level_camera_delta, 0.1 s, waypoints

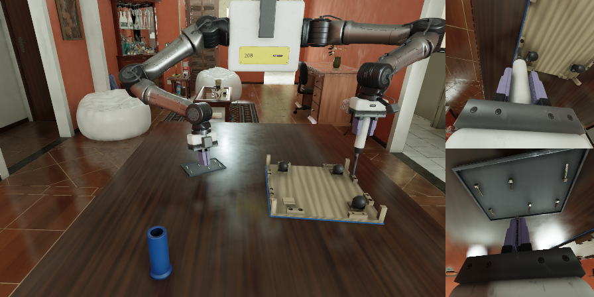R -61 421 880, 11 97 -20, 87 0 50, 2. L 453 282 828, -1 100 -3, -100 -1 1, 30. Base. Camera 466, 0 39 92, 100 -1 0

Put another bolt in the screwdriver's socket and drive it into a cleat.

R499501500500500500498 L499503501500500500471 B500500500
